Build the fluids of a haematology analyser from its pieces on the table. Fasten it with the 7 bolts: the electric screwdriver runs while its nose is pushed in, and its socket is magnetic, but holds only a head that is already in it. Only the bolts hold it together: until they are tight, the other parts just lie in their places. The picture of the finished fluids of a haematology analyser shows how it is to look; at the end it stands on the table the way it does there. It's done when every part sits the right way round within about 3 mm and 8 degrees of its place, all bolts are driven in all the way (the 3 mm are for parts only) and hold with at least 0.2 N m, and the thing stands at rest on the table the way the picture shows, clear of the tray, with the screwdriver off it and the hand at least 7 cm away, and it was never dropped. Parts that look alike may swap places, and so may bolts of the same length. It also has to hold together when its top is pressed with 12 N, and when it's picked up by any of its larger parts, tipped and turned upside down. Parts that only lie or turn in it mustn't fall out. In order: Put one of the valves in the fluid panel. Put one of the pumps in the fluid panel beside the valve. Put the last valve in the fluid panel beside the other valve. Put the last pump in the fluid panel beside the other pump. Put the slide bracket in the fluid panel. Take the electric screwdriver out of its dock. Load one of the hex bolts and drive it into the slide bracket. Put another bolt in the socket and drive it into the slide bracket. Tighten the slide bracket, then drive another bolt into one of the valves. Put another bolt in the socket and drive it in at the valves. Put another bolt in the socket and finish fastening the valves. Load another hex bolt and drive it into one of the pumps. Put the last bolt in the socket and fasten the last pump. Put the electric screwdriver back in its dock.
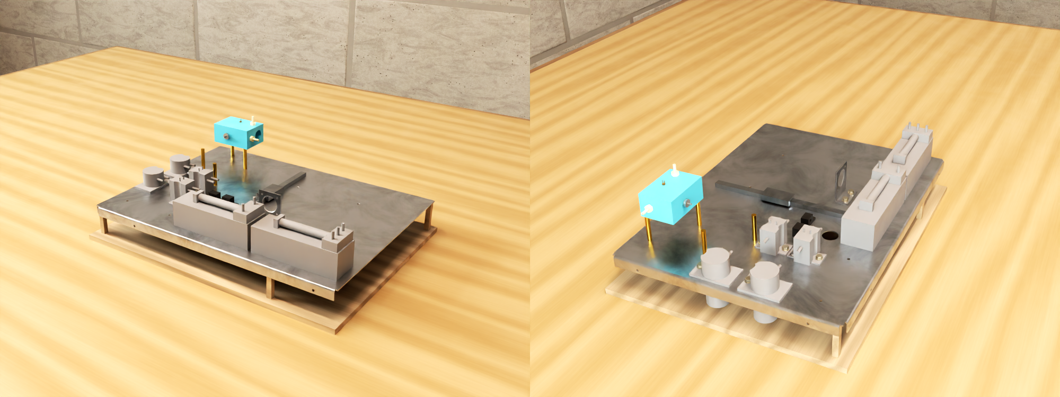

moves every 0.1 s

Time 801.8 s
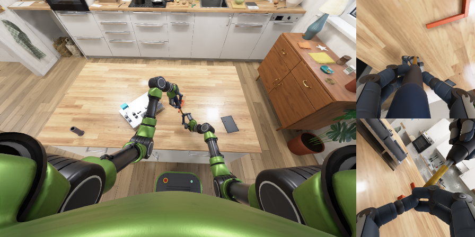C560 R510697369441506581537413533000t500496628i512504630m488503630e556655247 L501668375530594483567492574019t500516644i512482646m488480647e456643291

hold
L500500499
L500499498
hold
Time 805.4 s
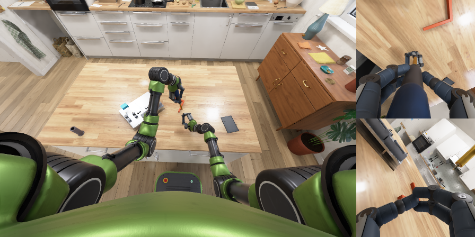C560 R510697369441506581537413533000t500496629i512504631m488502630e556655247 L502649373520598493570491571019t500517644i512482646m488480647e459642293

hold
hold
hold
hold
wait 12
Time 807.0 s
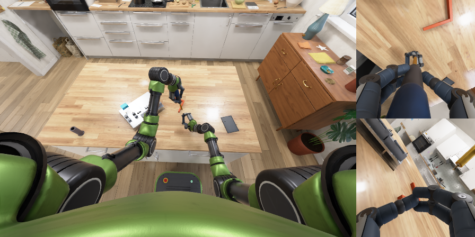C560 R510697369441506581537413533000t500496629i512504631m488502630e556655247 L502649373520598493569491571019t500517644i512482646m488480647e459642293

hold
Lt500473486
hold
hold
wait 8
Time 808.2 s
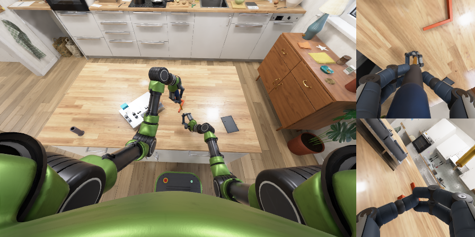C560 R510697369441506581537413533000t500496629i512504631m488502630e556655247 L502649373520598493569491571019t500517644i512482646m488480647e459642293

hold
hold
hold
hold
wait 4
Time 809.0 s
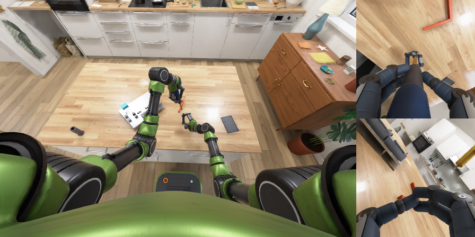C560 R510697369441506581537413533000t500496629i512504631m488502630e556655247 L502649373520598493569491571019t500517644i512482646m488480647e459642293

hold
hold
hold
hold
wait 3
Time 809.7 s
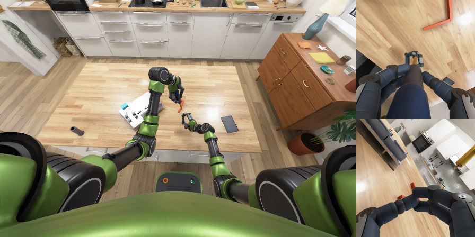C560 R510697369441506581537413533000t500496629i512504631m488502630e556655247 L502649373520598493569491571019t500517644i512482646m488480647e459642293

hold
hold
hold
hold
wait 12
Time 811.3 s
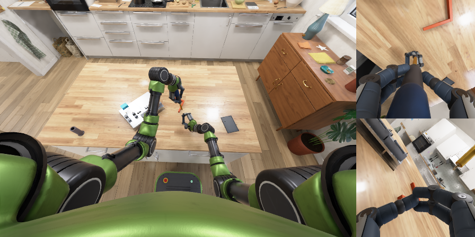C560 R510697369441506581537413533000t500496629i512504631m488502630e556655247 L502649373520598493569491571019t500517644i512482646m488480647e459642293

hold
hold
hold
hold
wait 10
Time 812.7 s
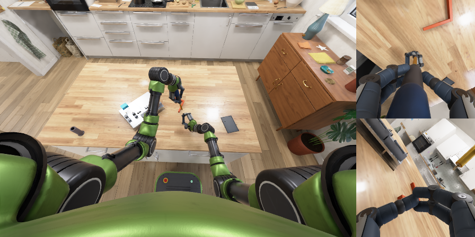C560 R510697369441506581537413533000t500496629i512504631m488502630e556655247 L502649373520598493569491571019t500517644i512482646m488480647e459642293

hold
hold
hold
hold
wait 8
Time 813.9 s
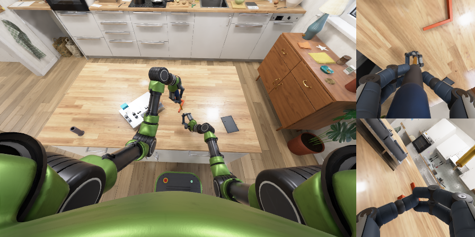C560 R510697369441506581537413533000t500496629i512504631m488502630e556655247 L502649373520598493569491571019t500517644i512482646m488480647e459642293

hold
hold
hold
Lt500473487
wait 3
R502499499499502501500t500500499i500499499m500501500 L496499499501499501500
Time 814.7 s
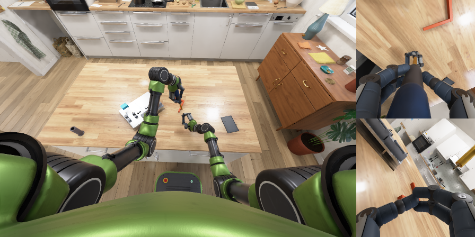C560 R510697369441506581537413533000t500496629i512504631m488502630e556655247 L502649373520598493569491571019t500517644i512482646m488480647e459642293

R506500499498505503500t500497500i500502499m500504500 L489500498501498501500
R512501498496510505500t500492501i500506500m500508501 L481501498500497501500
R517501498494514507500t500492501i500508500m500509501 L474502497500496502500
R523501497491519510500 L468502497500495502500
